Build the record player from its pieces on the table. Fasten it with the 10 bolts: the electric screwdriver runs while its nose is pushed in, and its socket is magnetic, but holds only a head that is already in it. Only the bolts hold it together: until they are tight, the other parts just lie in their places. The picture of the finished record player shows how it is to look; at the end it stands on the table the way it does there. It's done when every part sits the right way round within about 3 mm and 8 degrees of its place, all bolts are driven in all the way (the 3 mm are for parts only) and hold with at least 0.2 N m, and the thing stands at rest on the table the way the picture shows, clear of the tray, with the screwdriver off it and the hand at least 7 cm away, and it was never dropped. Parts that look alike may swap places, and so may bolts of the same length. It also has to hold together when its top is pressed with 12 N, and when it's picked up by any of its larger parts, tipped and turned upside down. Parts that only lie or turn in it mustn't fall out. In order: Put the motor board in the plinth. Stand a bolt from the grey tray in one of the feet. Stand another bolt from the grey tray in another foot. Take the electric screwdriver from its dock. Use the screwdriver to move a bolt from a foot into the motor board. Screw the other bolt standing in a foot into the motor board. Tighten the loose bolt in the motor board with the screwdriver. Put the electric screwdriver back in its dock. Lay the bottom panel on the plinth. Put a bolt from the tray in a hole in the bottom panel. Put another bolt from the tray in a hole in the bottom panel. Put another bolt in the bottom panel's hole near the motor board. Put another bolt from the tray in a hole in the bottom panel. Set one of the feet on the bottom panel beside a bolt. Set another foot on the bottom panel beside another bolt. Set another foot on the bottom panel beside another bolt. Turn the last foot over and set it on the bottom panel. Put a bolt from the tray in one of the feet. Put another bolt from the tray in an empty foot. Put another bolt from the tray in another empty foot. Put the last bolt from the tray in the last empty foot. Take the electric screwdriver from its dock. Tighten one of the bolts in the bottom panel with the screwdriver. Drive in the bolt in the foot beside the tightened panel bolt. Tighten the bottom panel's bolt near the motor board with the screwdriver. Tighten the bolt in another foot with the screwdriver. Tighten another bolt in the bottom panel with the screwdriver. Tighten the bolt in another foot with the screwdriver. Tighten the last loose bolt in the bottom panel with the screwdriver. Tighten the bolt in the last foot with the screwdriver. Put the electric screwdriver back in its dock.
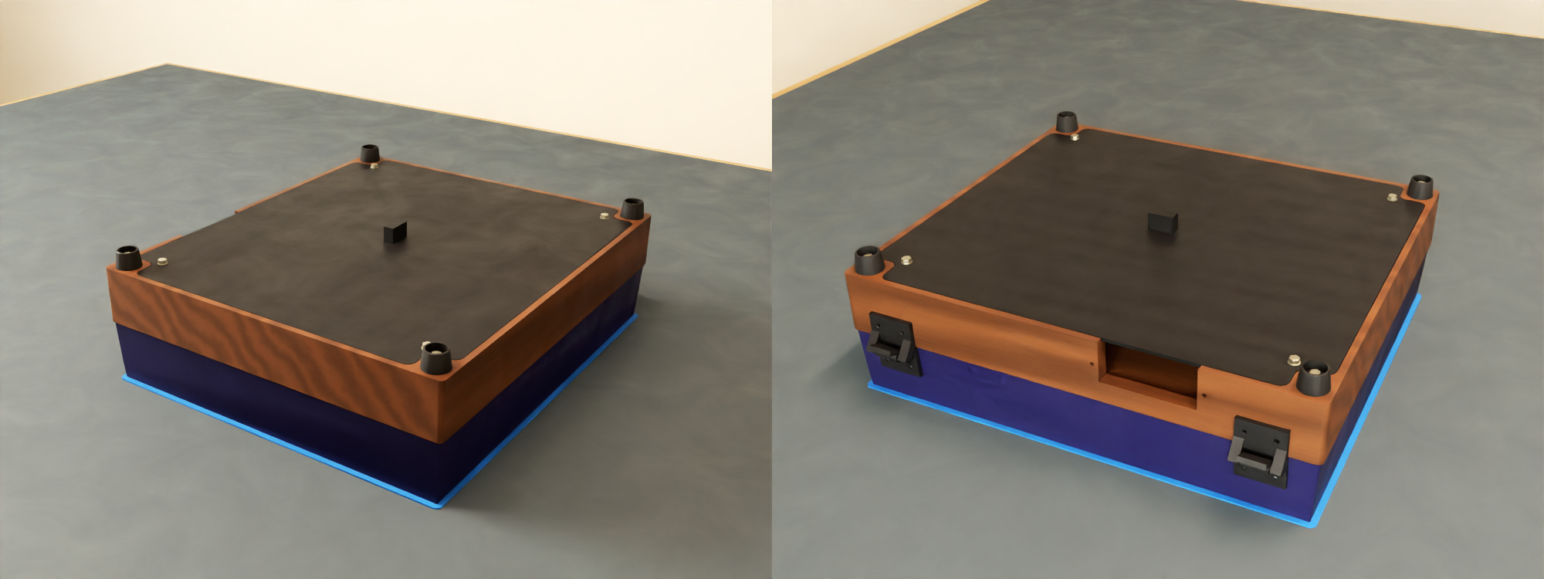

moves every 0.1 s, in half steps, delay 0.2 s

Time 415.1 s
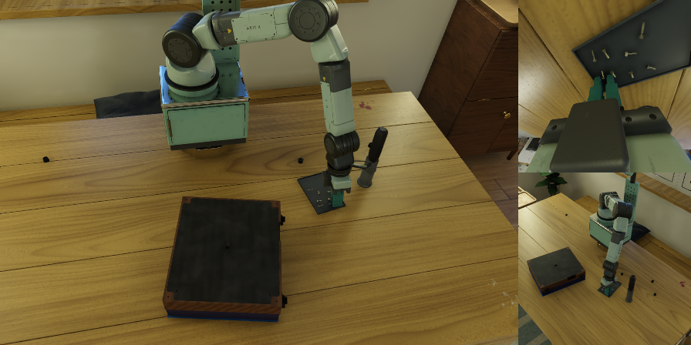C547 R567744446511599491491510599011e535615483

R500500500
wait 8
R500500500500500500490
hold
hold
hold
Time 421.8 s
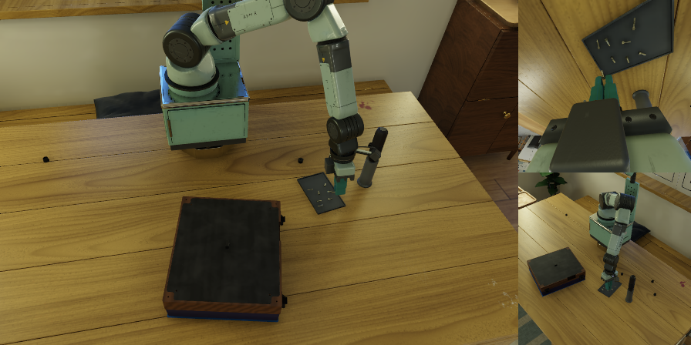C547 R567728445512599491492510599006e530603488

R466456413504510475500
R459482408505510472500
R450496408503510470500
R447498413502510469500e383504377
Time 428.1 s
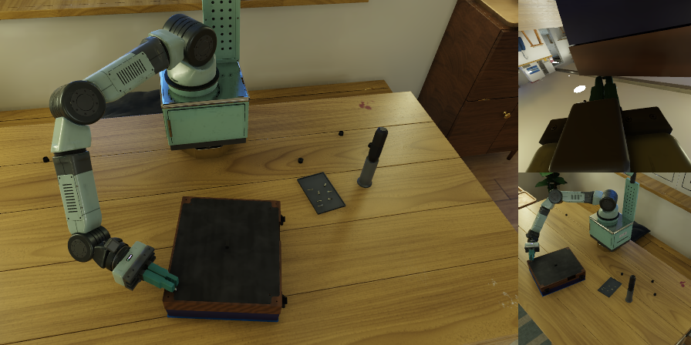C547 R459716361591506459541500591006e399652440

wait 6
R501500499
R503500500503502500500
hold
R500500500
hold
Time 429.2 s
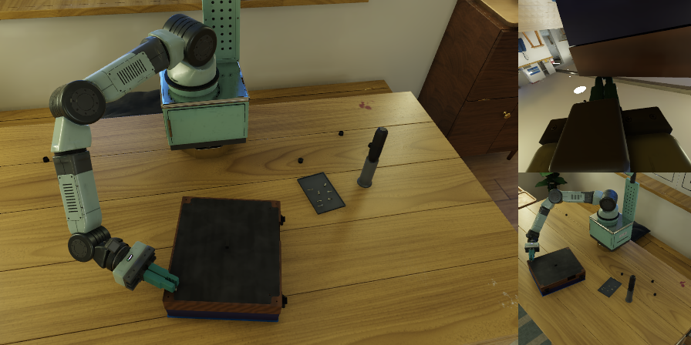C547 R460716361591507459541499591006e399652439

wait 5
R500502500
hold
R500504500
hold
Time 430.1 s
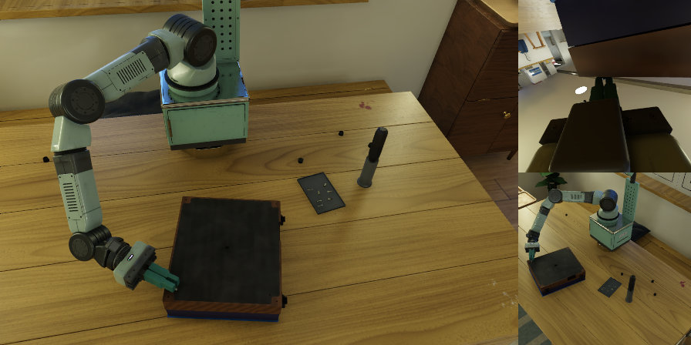C547 R460716361591508458542498591006e399651439

R500504500
hold
R500504500
hold
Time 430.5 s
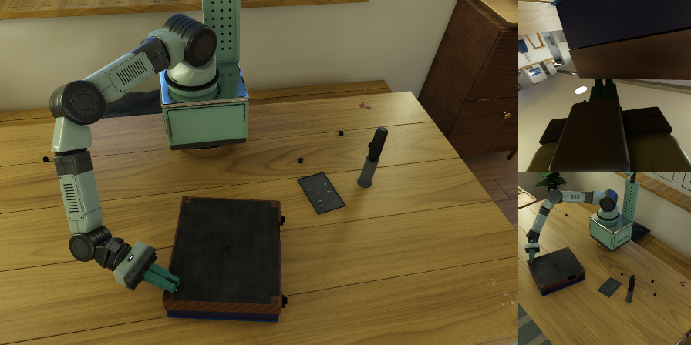C547 R460717361591508458542498591006e399652439

R500504500
hold
hold
hold
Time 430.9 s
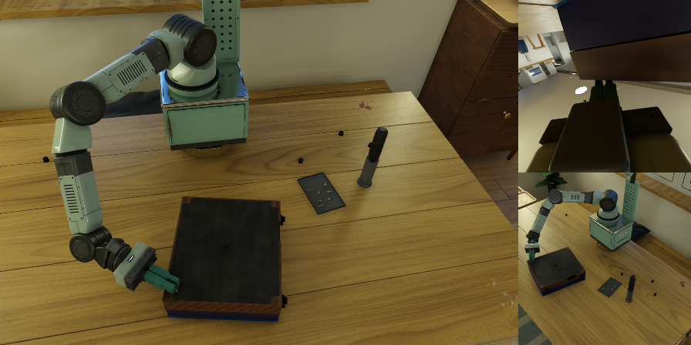C547 R460718361591508458542498591006e399652439

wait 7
R500502500
R500504500
hold
R500504500
hold
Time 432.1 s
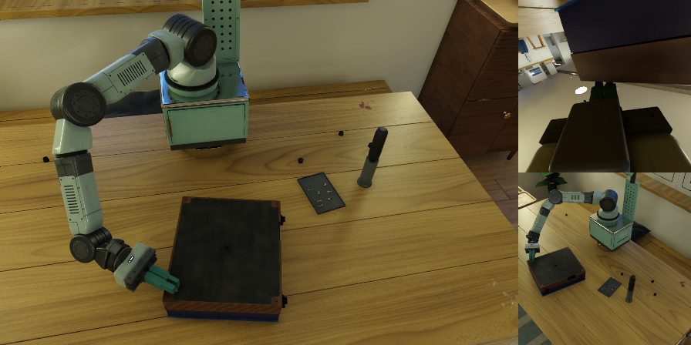C547 R460718361591508458542498591006e399653439

hold
R499502501
R500504500
hold
R500504500
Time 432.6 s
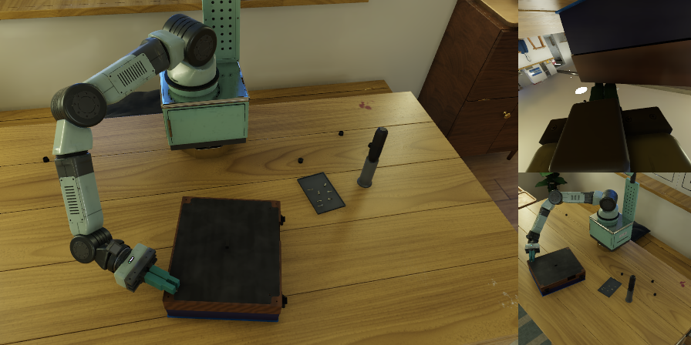C547 R460719361591508458542498591006e399653439

R501504501
hold
R500502503
R499502501
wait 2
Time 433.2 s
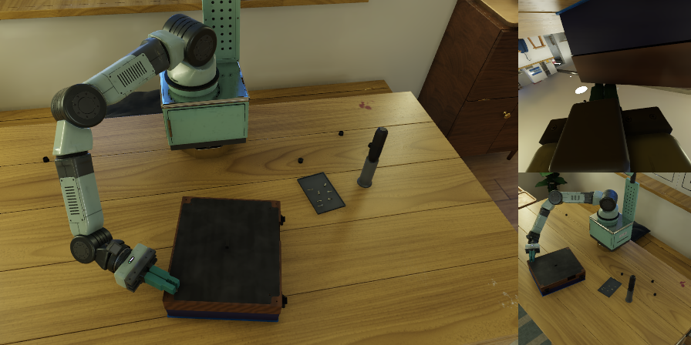C547 R460719361591507458542498591006e399654439

R499504499
hold
R499502499
R500502500
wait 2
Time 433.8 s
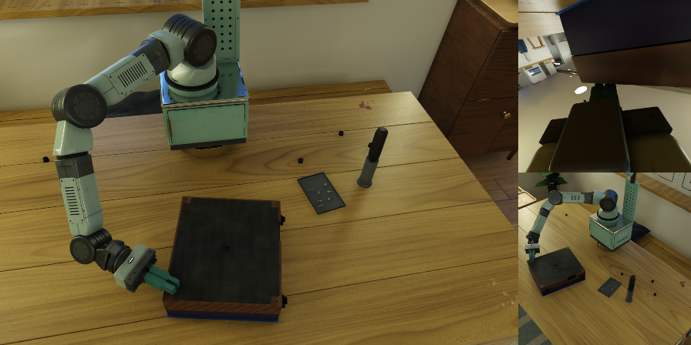C547 R460719361591507459541498591006e400654439

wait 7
R500502500500500500514
R500502500500500500509
hold
hold
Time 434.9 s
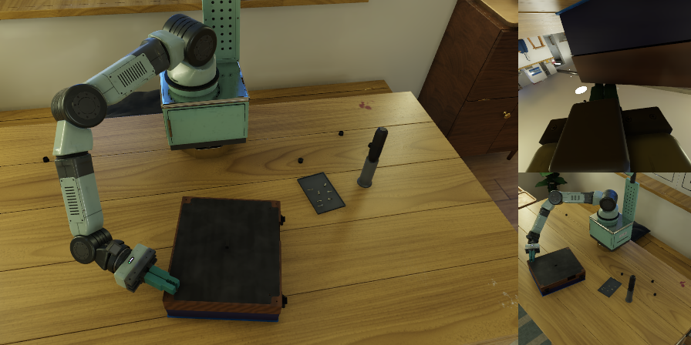C547 R460719361591507458542498591007e399654439

hold
hold
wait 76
R500492500
R500474500
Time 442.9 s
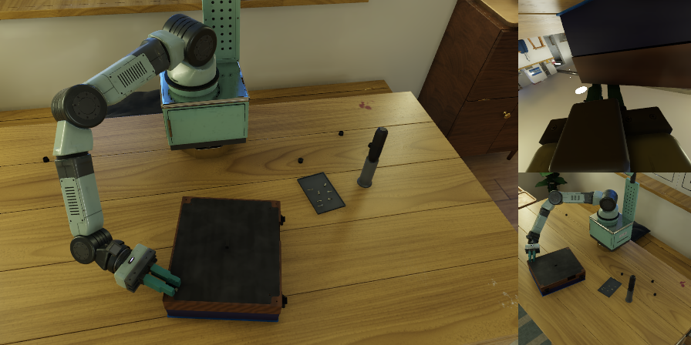C547 R460719361591507458542498591015e400654439

R504452502501500501500
R514434504501498504500
R536436508504496510500
R568456517507494517500
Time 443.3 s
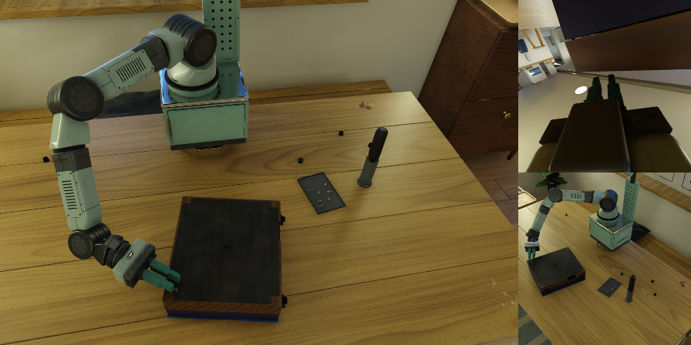C547 R460713361591508459542498591015e399649440

R593482527510490523505
R603498529508488525500
R606504532508488527500
R603506537508490527500
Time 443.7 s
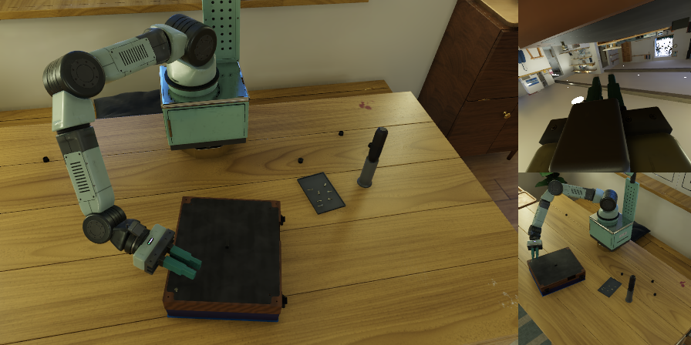C547 R475705365591522464537499593015e403633439

R598504544508490527500
R595502547508488527500
R592500549507488529500
R590502554508488530500
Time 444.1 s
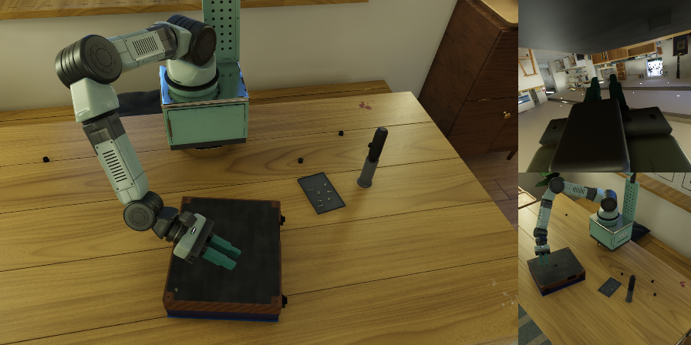C547 R496706373587540473530500595020e415622435

R587506559508490530500
R584508559505488530500
R581508562502488530500
R577506566502488530500
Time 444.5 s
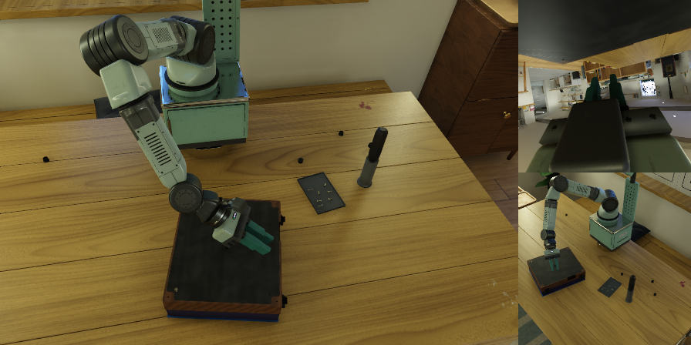C547 R514707384579559482523500597020e431611433

R571506568505488530504
R574504571504488531500
R572506575501488531500
R570508579501488531500
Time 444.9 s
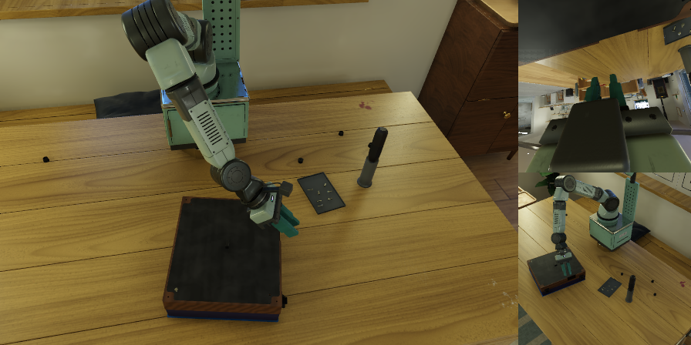C547 R530708397565575490514501599021e451601435

R566508583501488531500
R560504586501488531500
R556504590499486533500
R554504594499486533500
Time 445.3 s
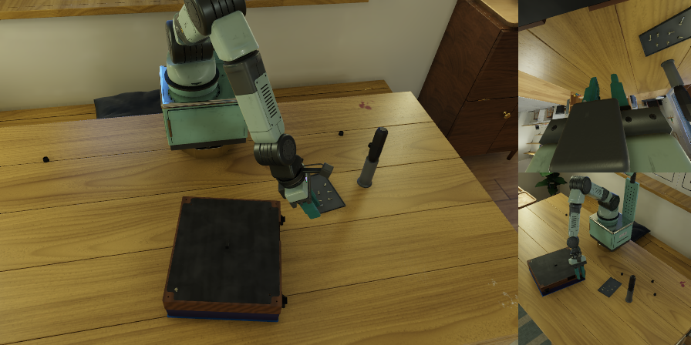C547 R544710413548587495505502600024e479592446

R547508592498488531500
R540518585497490530500
R535530576497490527500
R522540555499492520500
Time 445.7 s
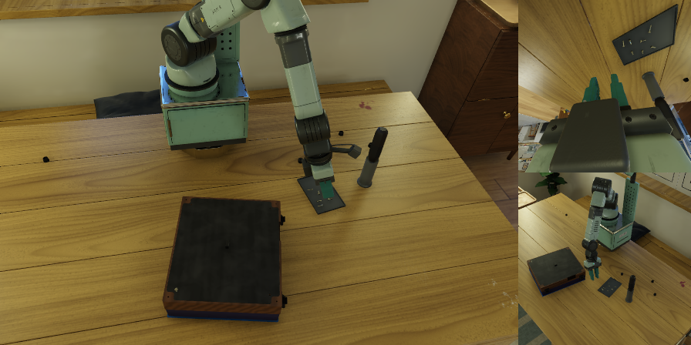C547 R554711431529596498496503600024e504588466

R512546538499494514504
R508552525499496508500
R505554514498498504500
R504558507
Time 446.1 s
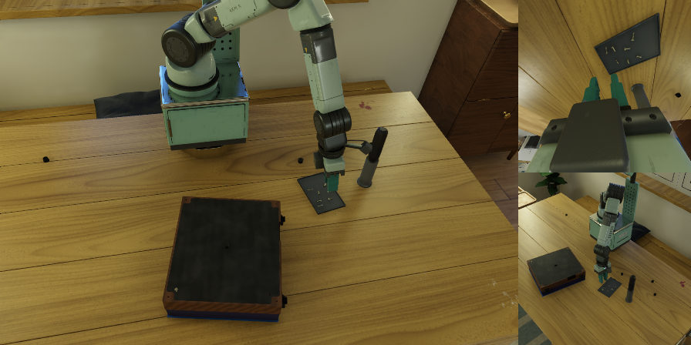C547 R558719442515599498490503599024e519593479

R504560504500500500497
R501558501
R500552500
R497546500
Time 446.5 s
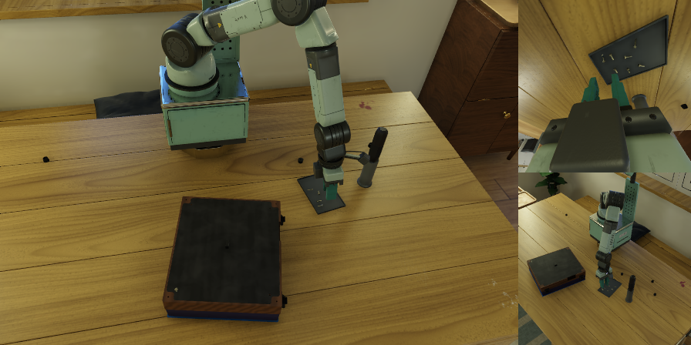C547 R559731443514599498489503599025e524601476

R499530501
R500514500
hold
hold
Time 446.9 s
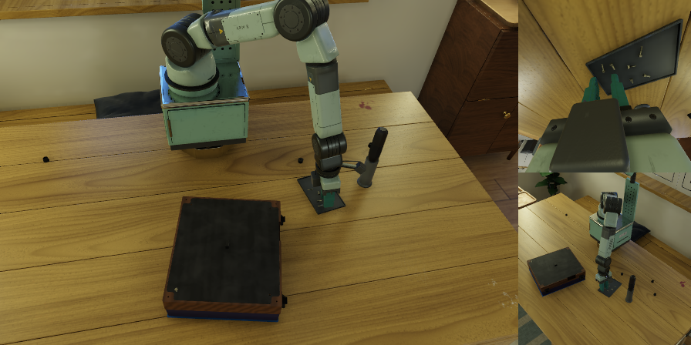C547 R559739444514599498489503599025e526608472

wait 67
R500500500500500500485
R500504500500498500500
R500506500
R500508500
R499508499
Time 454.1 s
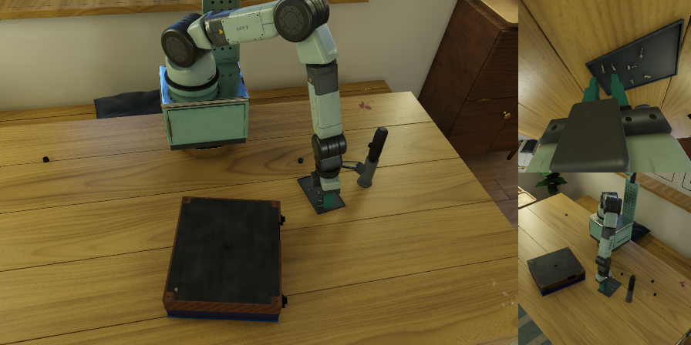C547 R559740443515599498489503599023e526608471

R499510499
R499508499
R499508501
R499508501
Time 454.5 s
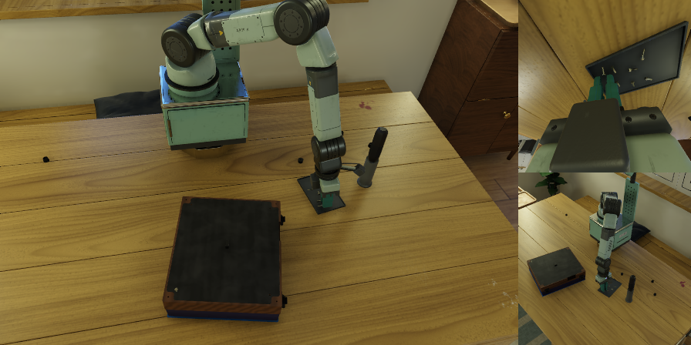C547 R559741443515599498488503599010e526610470

R500506500
hold
R500502500
R499504501
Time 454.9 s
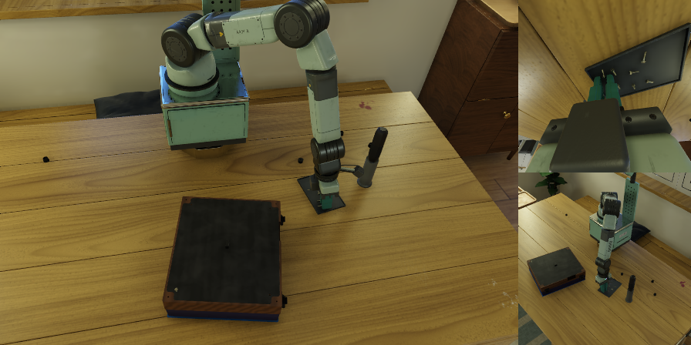C547 R559743443515599498488503599010e526611469

R499506501
R500504500
R503504500
R500500500
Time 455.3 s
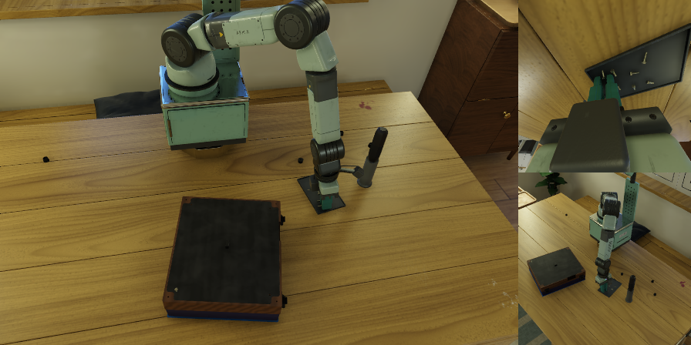C547 R558743443515599498488503599010e526611469

hold
hold
hold
hold
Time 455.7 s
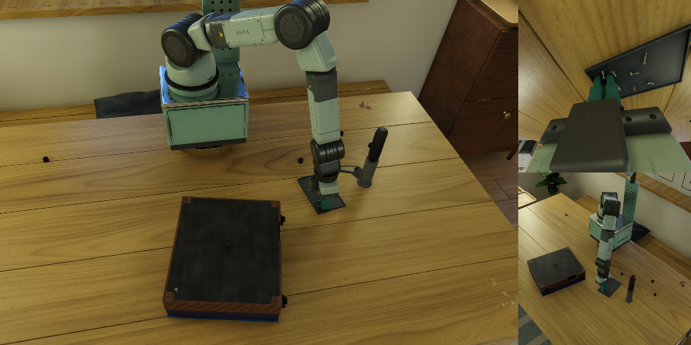C547 R558744443514599498488503599010e526611469

hold
hold
hold
hold
R503500500500500500490
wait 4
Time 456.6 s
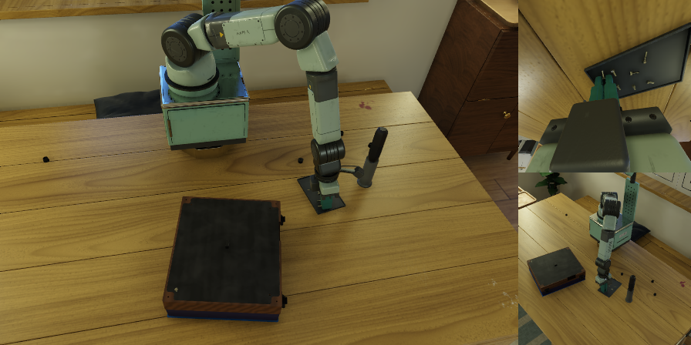C547 R559744443515599498488503599006e526611469

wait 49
R500492500
R497474500
R499450499
R500426497
R500410497500494500500
R497402497502482496500
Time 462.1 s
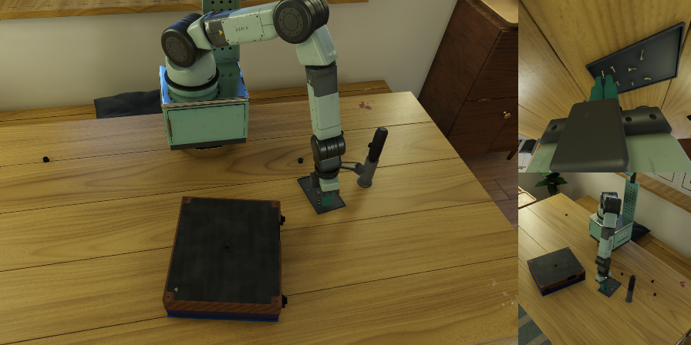C547 R559738443515599498489503599006e525607471

R495404497504468489500
R488428495507454483500
R483450493508442479500
R481470493511438479500
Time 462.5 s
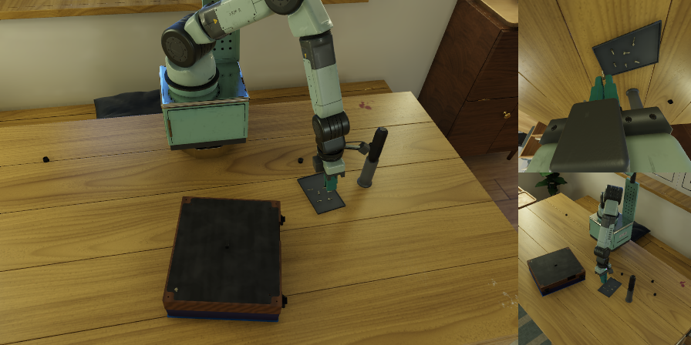C547 R558719443518598501477503597006e517593475

R482484495514438480500
R480494496517438483500
R479498494518438484500
R478498496519436486500
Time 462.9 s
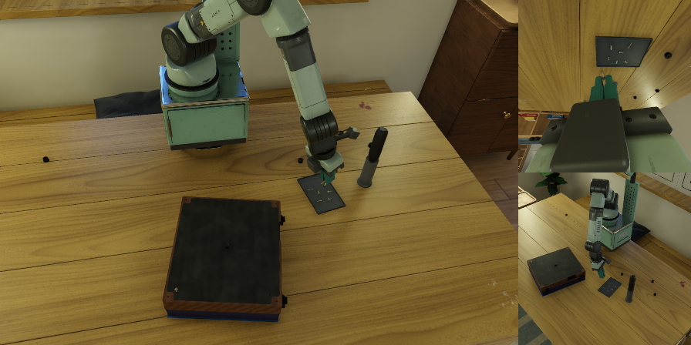C547 R555712442528594518440503580006e502590461

R475498498522438489500
R472498498522438491500
R472498498523438493500
R470498497523438496500
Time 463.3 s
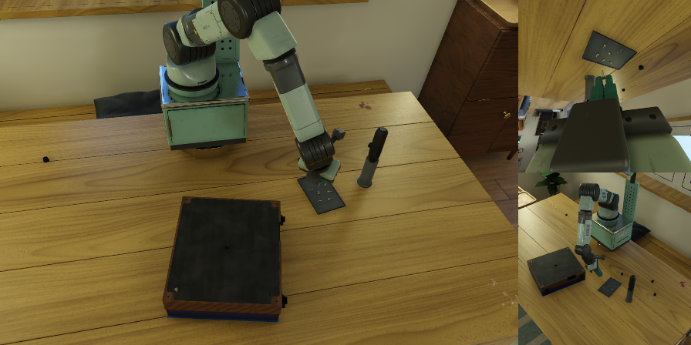C547 R550711441524588542411503546006e496597450

R469498495523438499500
R469498495524436500500
R468498494525436504500
R466498492524438509500
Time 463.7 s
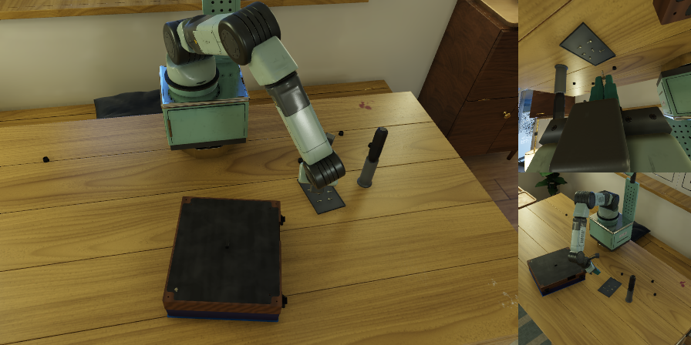C547 R544710440504579562400502504006e497607443

R466496492522438510500
R465496491521436511500
R464496489519438512500
R464496486519438515500
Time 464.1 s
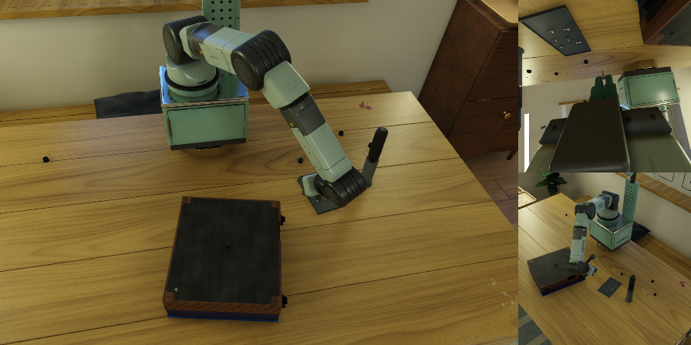C547 R537710439472567569408502461006e504621440

R467496487516438518500
R470496484514436519500
R468494483512438519500
R468494483509438522500
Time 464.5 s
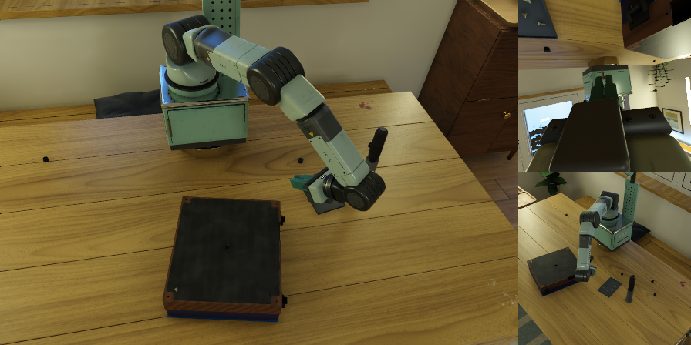C547 R530709436437554556434501425006e513631444

R471494483506438522500
R474494480504436523500
R476494479503436524500e542484554
R479494479500438524500
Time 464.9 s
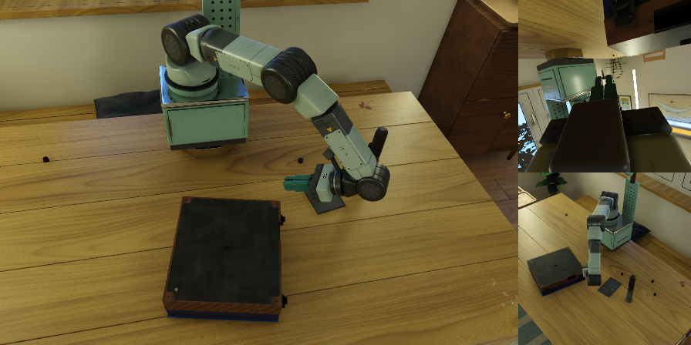C547 R523708432412539526472501404006e521634450

R479494479497436524500
R479496479494438521500
R483496481493438519500
R486496481490440519500
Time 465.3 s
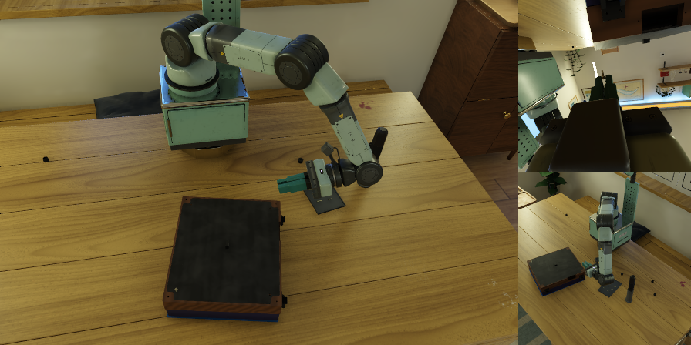C547 R518707428404523484516500401006e528630460

R488500484489444518500
R489512488491454514500
R492524491495468510500
R496534496497482505500
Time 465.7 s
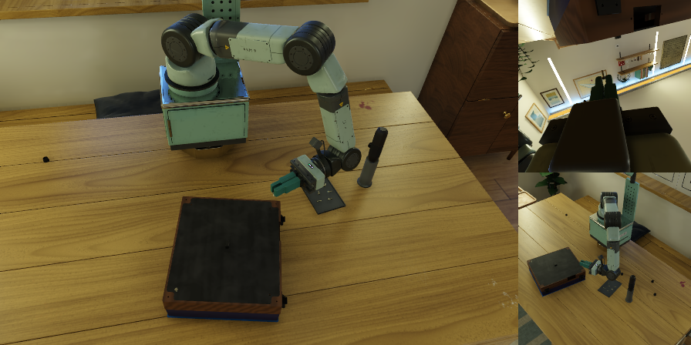C547 R515706424417508445556500417006e533627470

R499538499497492503500
R500538500
R501528499
R501514499501500499500
